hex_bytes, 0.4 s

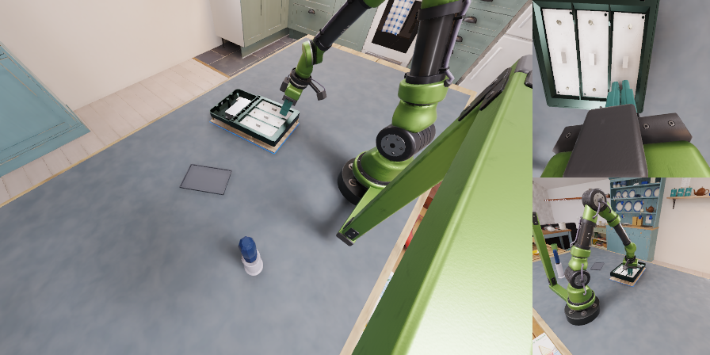R 69 463 603, -27 96 10, 33 0 94, 6. Camera 533, 0 84 55, 100 0 0

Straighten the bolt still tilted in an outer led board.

800800800800800800FF6
